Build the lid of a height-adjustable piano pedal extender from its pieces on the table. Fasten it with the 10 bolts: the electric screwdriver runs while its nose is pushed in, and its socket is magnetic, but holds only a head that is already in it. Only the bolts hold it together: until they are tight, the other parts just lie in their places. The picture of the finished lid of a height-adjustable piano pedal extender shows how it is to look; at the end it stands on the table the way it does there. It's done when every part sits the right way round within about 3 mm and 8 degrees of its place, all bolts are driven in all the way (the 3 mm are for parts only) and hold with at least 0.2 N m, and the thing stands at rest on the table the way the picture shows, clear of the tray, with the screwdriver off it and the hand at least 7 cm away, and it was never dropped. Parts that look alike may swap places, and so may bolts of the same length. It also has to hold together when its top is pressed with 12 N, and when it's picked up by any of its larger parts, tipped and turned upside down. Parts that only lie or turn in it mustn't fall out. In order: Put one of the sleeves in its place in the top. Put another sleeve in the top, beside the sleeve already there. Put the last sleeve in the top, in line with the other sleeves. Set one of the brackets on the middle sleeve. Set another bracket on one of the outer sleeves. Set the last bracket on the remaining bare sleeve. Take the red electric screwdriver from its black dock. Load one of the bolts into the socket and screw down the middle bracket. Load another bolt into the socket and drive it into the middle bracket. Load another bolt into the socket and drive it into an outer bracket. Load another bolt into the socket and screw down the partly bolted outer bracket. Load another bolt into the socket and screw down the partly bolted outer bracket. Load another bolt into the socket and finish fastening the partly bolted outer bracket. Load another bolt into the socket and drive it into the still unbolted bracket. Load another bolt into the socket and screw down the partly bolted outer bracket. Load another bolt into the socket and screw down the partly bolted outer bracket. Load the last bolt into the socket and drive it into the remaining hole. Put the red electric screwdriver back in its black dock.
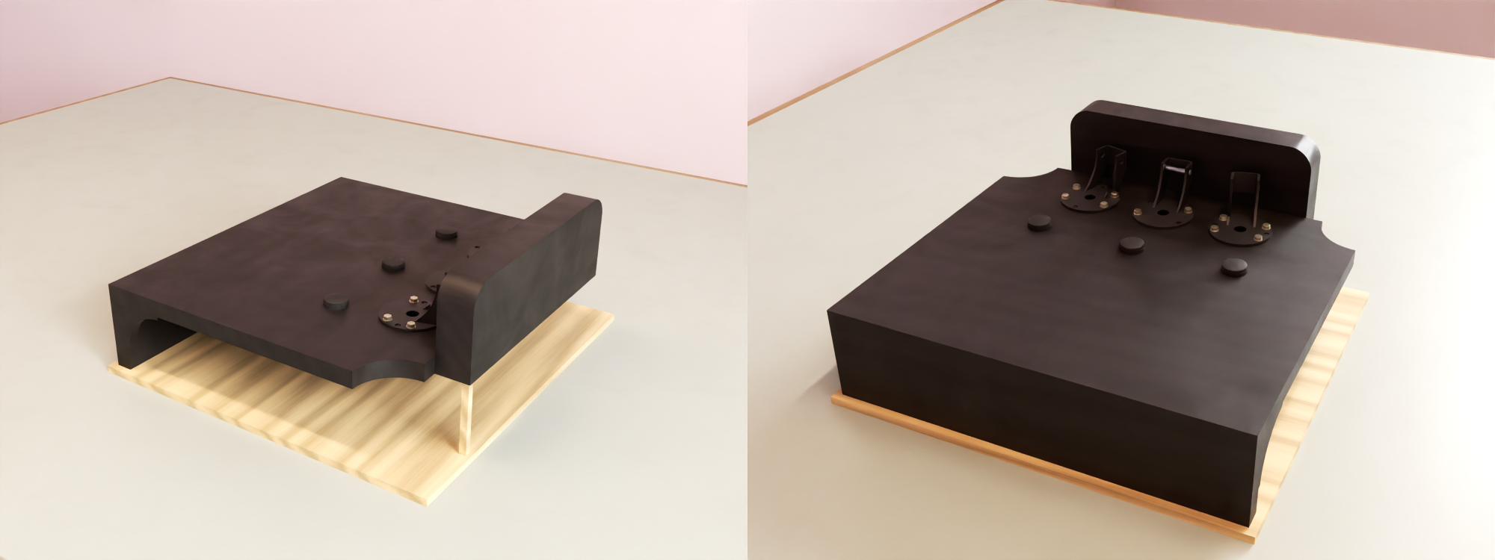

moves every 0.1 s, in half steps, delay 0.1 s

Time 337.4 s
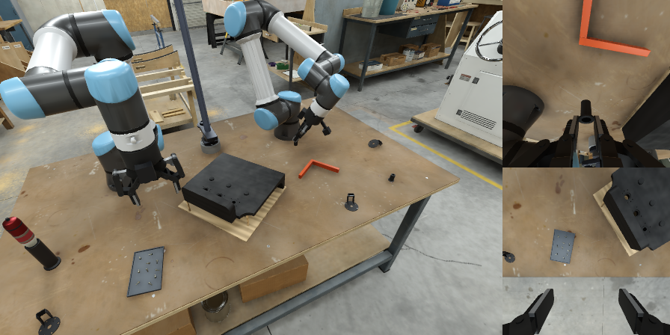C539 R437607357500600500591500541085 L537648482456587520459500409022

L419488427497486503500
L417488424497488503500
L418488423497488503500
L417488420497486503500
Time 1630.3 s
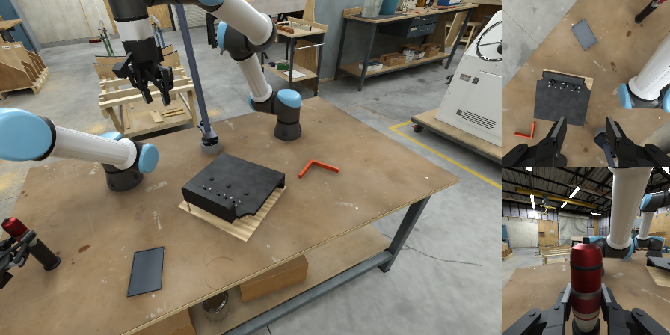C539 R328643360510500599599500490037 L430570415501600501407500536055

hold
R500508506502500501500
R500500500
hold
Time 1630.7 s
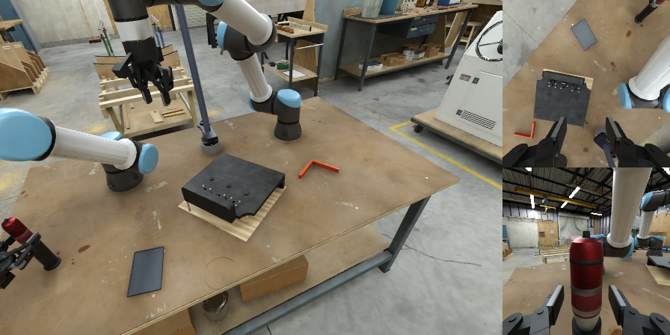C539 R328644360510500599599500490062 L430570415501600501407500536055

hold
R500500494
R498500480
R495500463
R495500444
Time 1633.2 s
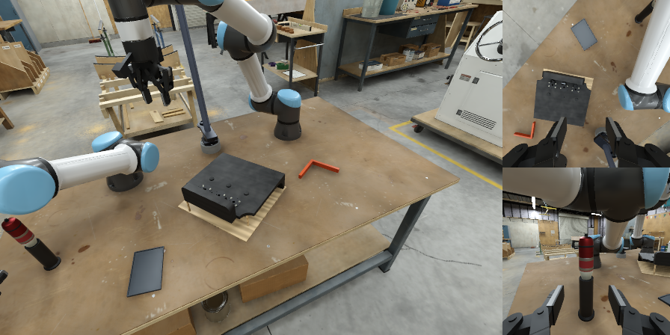C539 R325645332510500599599500490062 L430570415501600501407500536055

done
